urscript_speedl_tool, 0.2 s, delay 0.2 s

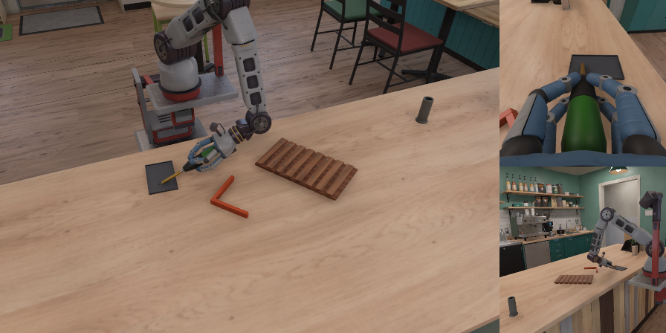R -183 865 1012, -83 47 -29, -33 0 94, 7, tips 20 -10 145, 18 13 146, -18 12 145, -18 -12 145. Base. Camera 928, 0 66 75, 100 0 0

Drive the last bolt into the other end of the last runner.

speedl(in_tool([0.011, -0.001, 0.022, 0.00, 0.00, 0.00]), a=5)
rq_move(255)
set_thumb([0.000, 0.000, 0.000])
set_index([0.000, 0.000, 0.000])
set_middle([0.000, 0.000, 0.000])
set_ring([0.000, 0.000, 0.000])
set_base([0.000, 0.000, 0.00])
